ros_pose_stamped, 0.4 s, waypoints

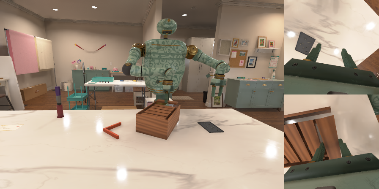R 360 -42 138, 0 0 -100, -88 47 0, 43. L 379 330 187, -1 -1 -100, -34 94 -1, 64. Base. Camera 1358 -336 417, -97 11 -23, 10 99 2
right_pose: {position: {x: 0.3604, y: -0.0421, z: 0.1381}, orientation: {x: 0.515, y: -0.857, z: 0.000, w: 0.001}}
right_gripper: {position: 0.0427}
left_pose: {position: {x: 0.3791, y: 0.3296, z: 0.1871}, orientation: {x: 0.174, y: -0.985, z: 0.004, w: 0.005}}
left_gripper: {position: 0.0637}
base: {forward: 0.0000, left: 0.0000, turn_left: 0.000}

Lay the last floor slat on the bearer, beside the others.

right_pose: {position: {x: 0.3624, y: -0.0433, z: 0.1196}, orientation: {x: 0.515, y: -0.857, z: 0.000, w: 0.000}}
right_gripper: {position: 0.0327}
base: {forward: -0.0001, left: 0.0002, turn_left: 0.001}
